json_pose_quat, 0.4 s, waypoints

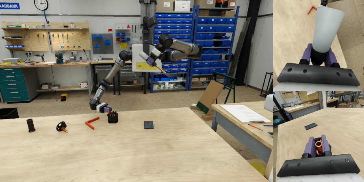R 501 -260 111, 29 95 -8, 96 -29 1, 20. L 574 92 532, -10 -57 -82, -98 18 0, 37. Base. Camera 1669 213 689, -93 -19 -32, -19 98 -1
{"right": {"position": [0.501, -0.260, 0.111], "rotation": [0.403, -0.587, -0.440, -0.547], "gripper": 0.020}, "left": {"position": [0.574, 0.092, 0.532], "rotation": [0.231, 0.612, -0.731, 0.194], "gripper": 0.037}, "base": [0.000, 0.000, 0.000]}

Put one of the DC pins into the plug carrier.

{"right": {"position": [0.501, -0.259, 0.111], "rotation": [0.405, -0.586, -0.439, -0.548], "gripper": 0.035}, "left": {"position": [0.574, 0.093, 0.534], "rotation": [0.231, 0.612, -0.731, 0.195], "gripper": 0.000}}
